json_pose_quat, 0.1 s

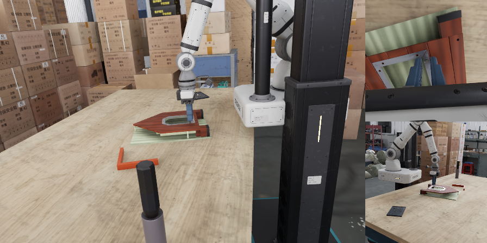R 19 412 67, 0 -1 -100, -100 10 0, 14. Base. Camera -1004 390 427, 94 5 -34, 2 -100 -8
{"arm": {"position": [0.019, 0.412, 0.067], "rotation": [0.003, 0.672, -0.741, 0.004], "gripper": 0.014}, "base": [0.000, 0.000, 0.000]}

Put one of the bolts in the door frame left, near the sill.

{"arm": {"position": [0.018, 0.414, 0.063], "rotation": [-0.002, 0.682, -0.732, 0.001]}}
